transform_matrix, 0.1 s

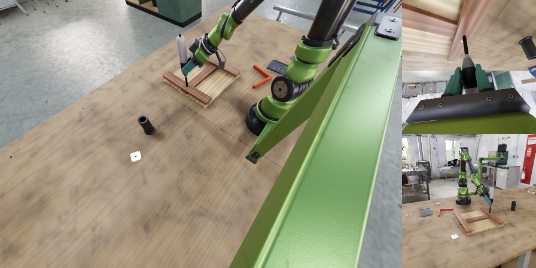R 397 68 144, 59 35 -73, -51 86 0, 32. Camera 19 449 527, 29 -37 -88, -79 -61 0
matrix: -0.627 -0.508 0.591 0.397 -0.371 0.861 0.347 0.068 -0.685 -0.002 -0.729 0.144; gripper: 0.032

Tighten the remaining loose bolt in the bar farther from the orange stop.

matrix: -0.628 -0.508 0.590 0.397 -0.373 0.861 0.345 0.068 -0.684 -0.003 -0.730 0.142; gripper: 0.022
